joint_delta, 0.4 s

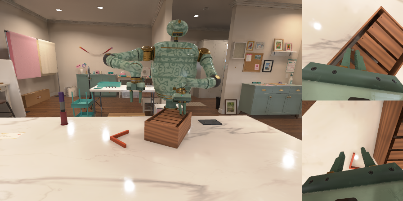R joints 65 70 -78 118 103 -97 -82, 379 -331 187, 0 0 -100, 34 94 0, 48. L joints 55 5 -80 88 51 -103 109, 484 -44 135, 53 -3 -85, -3 -100 2, 13. Torso joints 390. Base. Camera 1358 -336 417, -97 11 -23, 10 99 2

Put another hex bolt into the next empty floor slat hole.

R500500500500499501500500 L516504514538543444525500 B500500500
